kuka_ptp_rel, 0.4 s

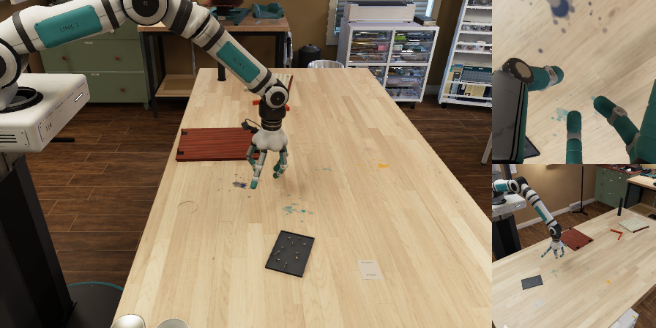R joints -15 66 68 2 48 18, 684 181 848, -4 1 -100, 100 -6 -4, 47, tips 0 -32 147, 113 -37 129, 18 26 146, -18 26 147, -113 -37 129. Torso joints 780. Base. Camera 640 -878 1505, -2 86 -52, 100 2 0

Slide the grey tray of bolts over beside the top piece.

PTP_REL {A1 4.63, A2 0.64, A3 -1.19, A4 0.31, A5 1.97, A6 -1.68}
GRIP(55.9)
SET_thumb({thumb_x 0.0, thumb_y -4.1, thumb_z 0.0})
SET_middle({middle_x 2.3, middle_y 3.4, middle_z 0.0})
SET_ring({ring_x -1.5, ring_y 3.3, ring_z 0.0})
